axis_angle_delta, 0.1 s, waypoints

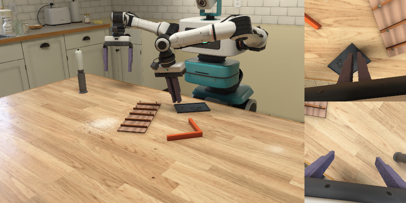R 424 -328 889, 21 11 -97, 46 -89 0, 117. L 454 69 816, -20 11 -97, 15 -98 -14, 11. Base. Camera 1455 799 1275, -71 -62 -35, -65 76 -3

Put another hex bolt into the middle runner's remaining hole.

right position: 0.0 0.0 0.0; rotation: 0.79 -0.60 -0.09 0.4
left position: -4.0 2.6 -0.5; rotation: -0.27 0.93 -0.26 21.5
base: 0.0 0.0 0.0
